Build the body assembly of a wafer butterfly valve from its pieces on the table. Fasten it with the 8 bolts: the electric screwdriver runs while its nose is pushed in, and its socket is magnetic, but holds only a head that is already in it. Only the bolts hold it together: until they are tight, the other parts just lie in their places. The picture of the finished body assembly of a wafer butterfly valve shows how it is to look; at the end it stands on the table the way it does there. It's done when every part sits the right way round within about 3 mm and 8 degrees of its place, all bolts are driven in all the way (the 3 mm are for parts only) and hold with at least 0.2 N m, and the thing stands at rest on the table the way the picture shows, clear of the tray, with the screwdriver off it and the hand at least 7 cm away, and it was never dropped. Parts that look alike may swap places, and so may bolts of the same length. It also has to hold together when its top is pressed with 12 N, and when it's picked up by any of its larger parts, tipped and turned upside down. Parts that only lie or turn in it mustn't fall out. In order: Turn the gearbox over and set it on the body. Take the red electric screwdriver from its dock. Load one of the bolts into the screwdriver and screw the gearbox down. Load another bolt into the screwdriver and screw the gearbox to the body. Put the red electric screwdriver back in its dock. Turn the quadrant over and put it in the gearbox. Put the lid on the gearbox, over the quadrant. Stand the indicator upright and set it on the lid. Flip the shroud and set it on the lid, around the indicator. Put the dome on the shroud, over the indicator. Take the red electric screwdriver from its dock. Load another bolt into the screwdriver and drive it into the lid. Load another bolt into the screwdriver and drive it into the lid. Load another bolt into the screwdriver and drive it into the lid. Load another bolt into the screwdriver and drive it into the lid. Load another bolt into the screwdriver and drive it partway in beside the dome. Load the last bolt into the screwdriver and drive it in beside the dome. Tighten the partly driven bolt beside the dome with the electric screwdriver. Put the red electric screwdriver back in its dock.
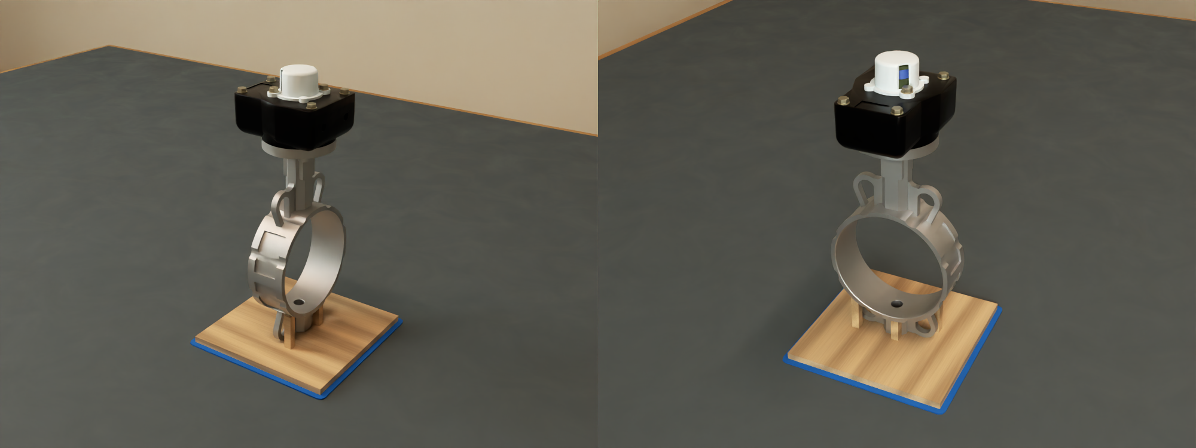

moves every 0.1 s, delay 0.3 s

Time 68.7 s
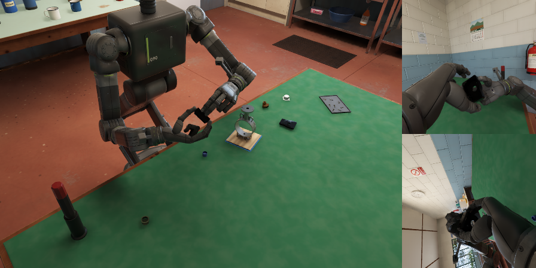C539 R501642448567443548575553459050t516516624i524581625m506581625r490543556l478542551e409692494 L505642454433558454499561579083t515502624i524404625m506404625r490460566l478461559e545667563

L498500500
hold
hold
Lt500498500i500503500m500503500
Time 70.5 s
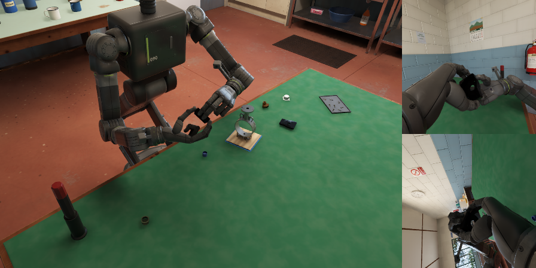C539 R501642448567443548575553459050t515516624i524581625m506581625r490543556l478542551e409692494 L503643453432558454499561579065t515493624i524414625m506413625r490460565l479461559e544668562

Ll500500498
Lr500500497l500500498
Lm500505499l500500498
Lr500499498l500499498
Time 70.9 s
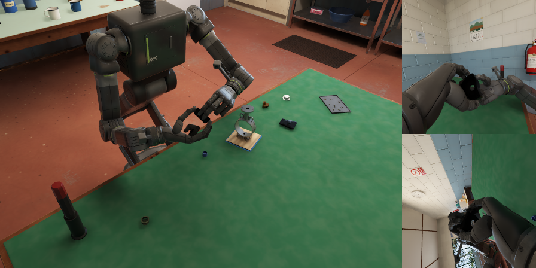C539 R501642448567443548575553459050t516516624i524581625m506581625r490543556l478542551e409692494 L503643453432558454499561579064t515492624i523414625m506414625r490460561l479460555e544668562

hold
Lr499499499l500499499
Lr499499499l500499499
hold
Lr500499499
Lt502487500r500498499
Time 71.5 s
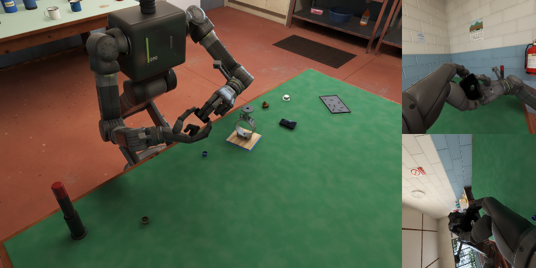C539 R501642448567443548575553459050t515516624i524581625m506581625r490543556l478542551e409692494 L503643453432558454499561579064t515493625i524414625m506414625r490458557l478458551e544668562

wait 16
Rt501510499i499496500m500494499
Rt500505500i500498500m500497500
Rt500499500i500501500m500501500
Lt500488499
Rt500499500i500502500m500502500
Rt500498500i500502500m500502500
Rt500496500i500504500m500504500
Rt500490500i500508500m500508500r500498503l500499504
Ri500505500m500506500r500497504l500499503
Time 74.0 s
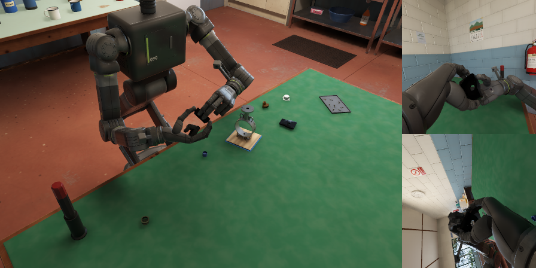C539 R501642448567443548575553459053t516514624i524583625m506582625r490543556l478542551e409692494 L503643453432558454499561579064t516492625i524414625m506414625r490457556l478458551e544668562

Rt499494500m500503500r500498507l501498506
Rl500500503
Rr500500504l500501503
R499500501r500500502l500500502
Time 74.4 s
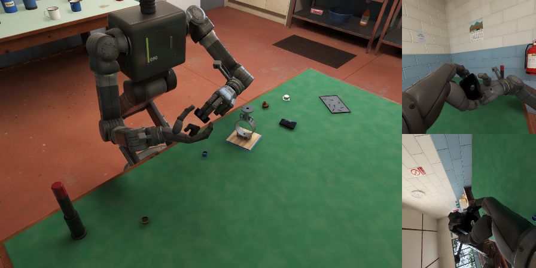C539 R501642448567443548575553459069t516506625i524590626m506590626r490541559l478541553e409692494 L503643453432558454499561579064t516492624i524414625m506414625r490457556l478458551e544668562

R495503498r500500502
R489508494r500500502l501498502 Lt501488500
R484508488495502502500
R481505484488505505500
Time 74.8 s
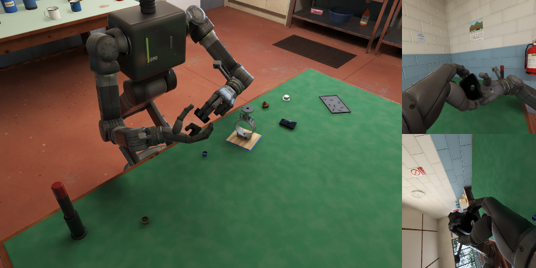C539 R501642448567443548575553459071t515504624i524590625m506590625r490540564l478541557e409692494 L503643453432558454499561579064t516492624i524414625m506414625r490457556l478458551e544668562

R481500482481507507500 L504499505500500498500
R481496481477509508500 L510500511501501496500
R483493482475510508500 L518500517503502493500
R485491483474511509500 L524500522505504490500
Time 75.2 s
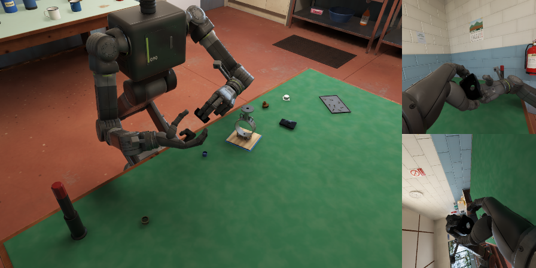C539 R496645444569446549573552456071t515504624i524590625m506590625r490540566l479539559e404691492 L503643453432558454499561579064t516493625i524414625m506414625r490457556l478458551e544668562

R487490485474510510500 L527500525506505487500
R488489485474510510500 L527500525507505484500
R488489485474510510500 L526500525508505483500
R488489486474510511500 L526500525509506483500
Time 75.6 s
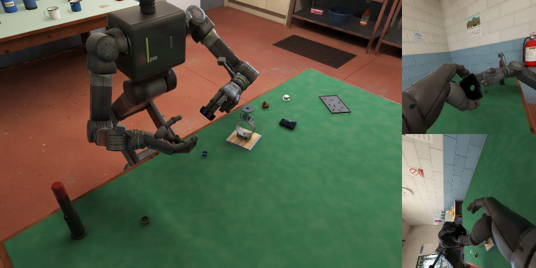C539 R489645436581475552558539429071t515504624i524590625m506590625r490540566l479539559e397688485 L509644459437566458507558581064t516493625i524414625m506414625r490457556l478458551e549665566

R488489487474511511500 L526501524509506483500
R489489488475511511500 L525501524508506482500
R489490488475510512500 L525501524508506482500m499505500
R489489488475510512500 L525502524508506482500
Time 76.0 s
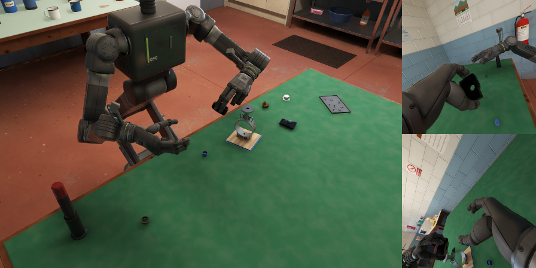C539 R484643429590506544543516411071t515504624i524590625m506590625r490540566l479539559e391683479 L521646469451582471525545586064t516493625i524414625m506414625r490457556l478458551e558655570

R490489488475511512500 L525502524508506483500
R490489488475511512500e495494495 L526502525508505484500
R490490488476511513500 L525504525507505485500m500505499
R489490487477511513500 L524506524506504486500
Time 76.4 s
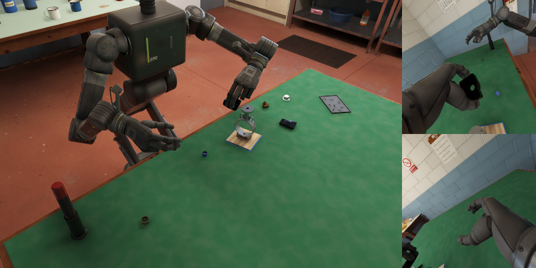C539 R480640423592530527530492405071t515504624i524590625m506590625r490540566l479539559e386679475 L530647478469593483539529587064t516492625i524414625m506414625r490457556l478458551e564646574

R490490487479510512500 L520509520505504489500
R490490488481509511500 L516513516504503492500
R491492489483508509500 L509516510
R492493490486507507500 L503515506
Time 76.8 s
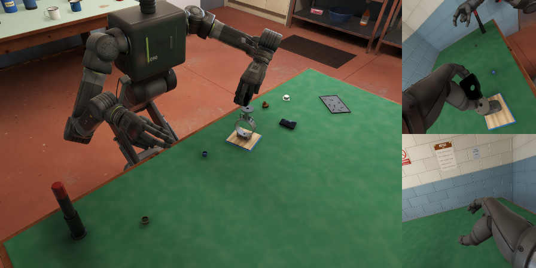C539 R476637415585552495519461410071t515504624i524590625m506590625r490540566l479539559e384677473 L543650489492600495550508586064t516492625i524414625m506414625r490457556l478458551e567640578

R494495491490506506500 L500510502
R495495493493504504500
R496497496496502503500
Lt500488499
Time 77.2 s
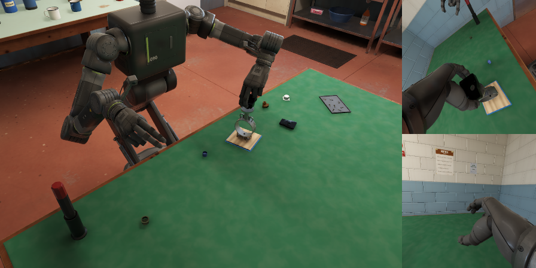C539 R472635410577558474515444419071t515504624i524590625m506590625r490540566l479539559e382675471 L547655494498600499553501585064t516492625i524414625m506414625r490457556l478458551e568641582

hold
hold
hold
hold
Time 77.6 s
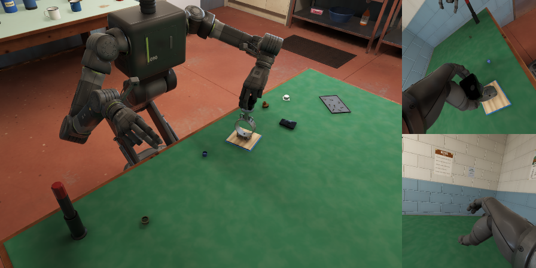C539 R470633407572560465515438423071t515504624i524590625m506590625r490540566l479539559e382674471 L547657494498600499553501585064t516492625i524414625m506414625r490457556l478458551e568642583

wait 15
Lt500488500
hold
hold
hold
hold
hold
hold
hold
L500499502
L500501503500501499500
L501504504499502498500
L501505503m501505499
L500505502
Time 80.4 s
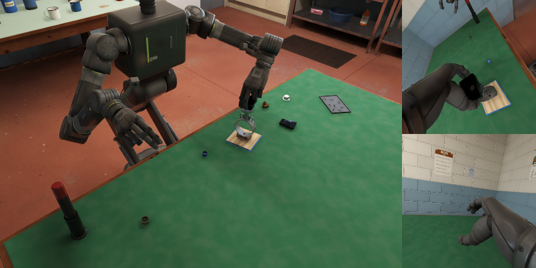C539 R470633407572560465515438423071t515504624i524590625m506590625r490540566l479539559e382674471 L547657494498600499553501585064t515492625i524414625m506414625r490457556l478458551e568642583

hold
Lm500505500
hold
hold
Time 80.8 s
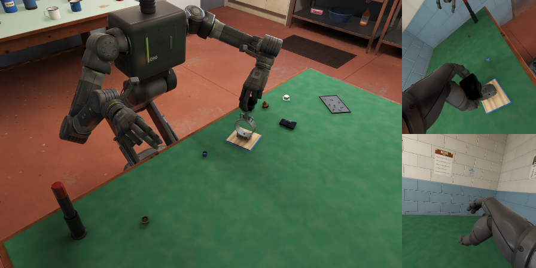C539 R470633407572560465515438423071t515504624i524590625m506590625r490540566l479539559e382674471 L548659494500600498554501584064t515492625i524414625m506414625r490457556l478458551e567642584

hold
hold
hold
hold
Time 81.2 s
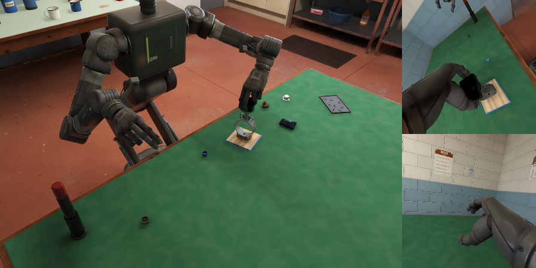C539 R470633407572560465515438423071t515504624i524590625m506590625r490540566l479539559e382674471 L548659494500600499555501584064t515492625i524414625m506414625r490457556l478458551e567643584

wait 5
Lt501488499
hold
hold
Lm499506499
hold
hold
hold
hold
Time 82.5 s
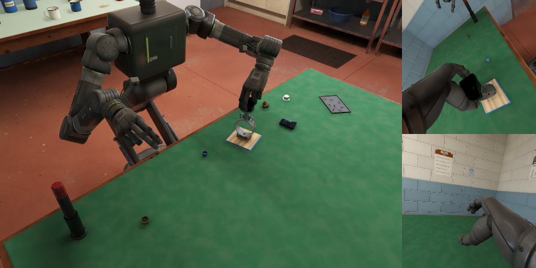C539 R470633407572560465515438423071t515504624i524590625m506590625r490540566l479539559e382674471 L548659494500600499555501584063t516492624i524414625m506413625r490457556l478458551e567643584

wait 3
L500500501
L500502502
L500503502
hold
hold
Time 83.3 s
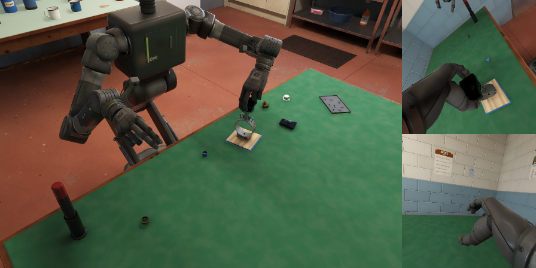C539 R470633407572560465515438423071t515504624i524590625m506590625r490540566l479539559e382674471 L548660494500600499555501584063t516492624i524414625m506414625r490457556l478458551e567643584

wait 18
Lt500488500
hold
hold
hold
hold
hold
Lt500491500i500504500m500504500
Lt500497500i500502500m500501500
Lt500501500i500499500m500499500
Lt500501500i500499500m500499500
Lt500502500i500498500m500498500
Lt500502500i500498500m500498500
Lt500503500i500497500m500497500
Lt500508500i500492500m500492500r500502503l500501503
Lr500501503
Lr500502506l501502506
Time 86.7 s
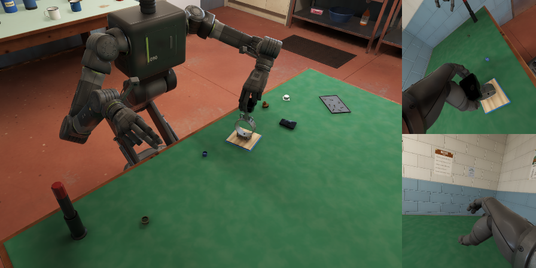C539 R470633407572560465515438423071t515504624i524590625m506590625r490540566l479539559e382674471 L548661495500600499555501584069t515495625i524411625m506411625r490457556l478458551e567643584

L500498501r500501503l500501503
L500493501r500500502l500500503
L500486501r500500502l500500502
L499479501
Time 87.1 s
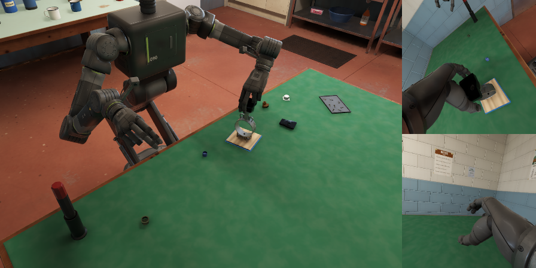C539 R470633407572560465515438423071t515504624i524590625m506590625r490540566l479539559e382674471 L548661495500600499555501584084t515503625i524404625m506404625r490459561l478460555e567643585

L499475501r500500502
L500475500r500500502l501500501
L500480501r500500502
L500488501l500500501
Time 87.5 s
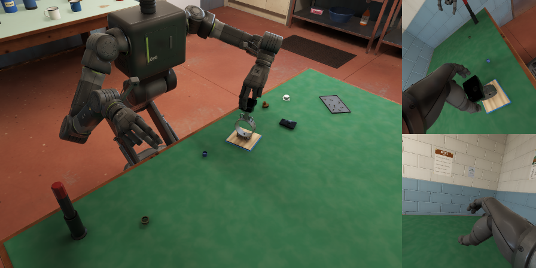C539 R470633407572560465515438423071t515504624i524590625m506590625r490540566l479539559e382674471 L548655495500600498555501584084t515503624i524404625m506403625r490459563l478460558e568641583

Lr500501501l500501501
Lr500501501
hold
hold
